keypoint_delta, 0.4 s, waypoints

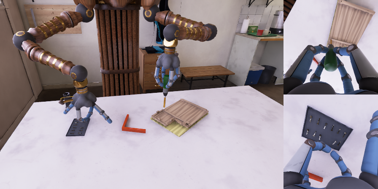R -306 600 793, 1 100 0, 29 0 96, 4, tips 0 -12 163, 146 0 158, 0 12 162, -146 0 158. L 148 418 899, -1 100 0, 98 1 22, 30, tips 0 25 178, 25 1 178, 0 -24 178, -24 0 178. Base. Camera 629, 1 48 88, 100 -1 0

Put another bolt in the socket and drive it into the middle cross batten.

R500500500498500496501500504t500501500i500500500m500499500r500500500 L501503500485501497513501503t504473483i459500470m501539473r534501478 B500500500
